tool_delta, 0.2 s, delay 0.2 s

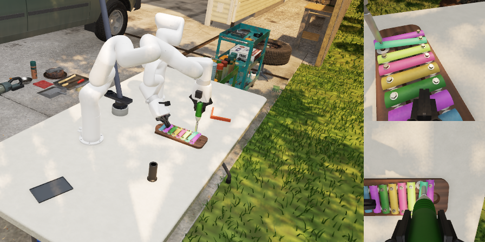R 201 818 1611, 4 100 4, 90 -1 -43, 35. L 33 961 1641, 58 56 -59, -71 -1 -70, 0. Camera 1010, 6 49 87, 99 -12 0

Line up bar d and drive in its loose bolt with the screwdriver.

R500500499500500500490 L495498501500499500501
